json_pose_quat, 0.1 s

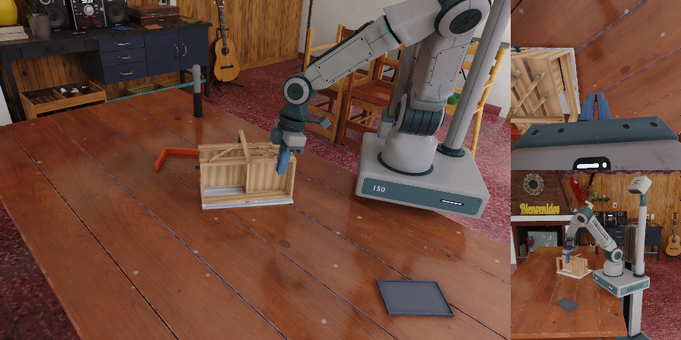R 300 -341 174, 7 -12 -99, 85 53 0, 6. Base. Camera 1136 -188 679, -83 -22 -52, -29 96 4
{"arm": {"position": [0.300, -0.341, 0.174], "rotation": [0.060, 0.485, 0.871, -0.035], "gripper": 0.006}, "base": [0.000, 0.000, 0.000]}

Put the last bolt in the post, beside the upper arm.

{"arm": {"position": [0.276, -0.391, 0.193], "rotation": [0.118, 0.515, 0.846, -0.075], "gripper": 0.003}}
